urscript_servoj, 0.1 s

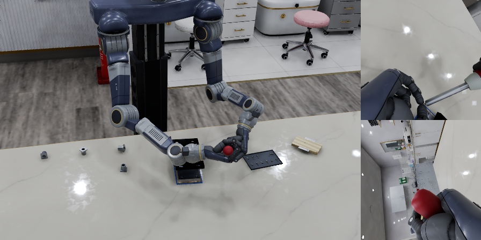R joints 4 40 -36 47 138 -45 23, 631 87 268, -4 80 59, 81 38 -45, 0, tips 35 61 104, 20 35 71, 6 35 68, -9 32 63, -22 31 61. L joints 29 17 -26 87 50 -75 60, 525 89 113, 3 -96 -29, -70 -22 68, 0, tips 19 -38 107, 20 -54 108, 7 -45 63, -10 -43 56, -22 -42 51. Torso joints 590. Base. Camera 1615 -572 1149, -75 33 -57, 38 92 2
servoj([0.0703, 0.7061, -0.6358, 0.8200, 2.4117, -0.7868, 0.4004]) # right
rq_move(255) # right
set_thumb([0.035, 0.061, 0.104]) # right
set_index([0.020, 0.035, 0.071]) # right
set_middle([0.006, 0.035, 0.068]) # right
set_ring([-0.009, 0.032, 0.063]) # right
set_little([-0.022, 0.031, 0.061]) # right
servoj([0.5069, 0.2982, -0.4477, 1.5135, 0.8678, -1.3008, 1.0417]) # left
rq_move(255) # left
set_thumb([0.019, -0.038, 0.107]) # left
set_index([0.020, -0.054, 0.108]) # left
set_middle([0.007, -0.045, 0.063]) # left
set_ring([-0.010, -0.043, 0.056]) # left
set_little([-0.022, -0.042, 0.051]) # left
set_torso([0.590])
set_base([0.000, 0.000, 0.0000])

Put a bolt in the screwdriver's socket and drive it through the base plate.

servoj([0.0727, 0.7074, -0.6394, 0.8242, 2.4078, -0.7835, 0.4050]) # right
set_thumb([0.034, 0.064, 0.103]) # right
set_index([0.021, 0.047, 0.057]) # right
set_middle([0.006, 0.043, 0.058]) # right
set_ring([-0.010, 0.041, 0.054]) # right
set_little([-0.021, 0.041, 0.046]) # right
rq_move(241) # left
set_thumb([0.018, -0.032, 0.107]) # left
set_index([0.019, -0.061, 0.108]) # left
set_middle([0.007, -0.043, 0.068]) # left
set_ring([-0.010, -0.041, 0.060]) # left
set_little([-0.022, -0.040, 0.054]) # left
set_base([0.000, 0.000, -0.0002])
